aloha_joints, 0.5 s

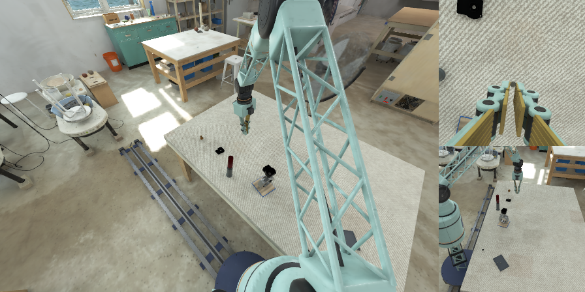R joints -17 56 89 -13 41 -25, 851 207 252, -4 -16 -99, 80 -60 7, 8. Torso joints 349. Base. Head 12 50. Camera 55 226 1014, 63 13 -77, 21 -98 0
[-0.304, 0.977, 1.548, -0.218, 0.711, -0.441, 0.05, 0.349, 0.000, 0.000, 0.000, 0.210, 0.874]

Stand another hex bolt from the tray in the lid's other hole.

[-0.343, 1.020, 1.484, -0.027, 0.599, -0.588, 0.04, 0.349, 0.000, 0.000, 0.000, 0.209, 0.875]
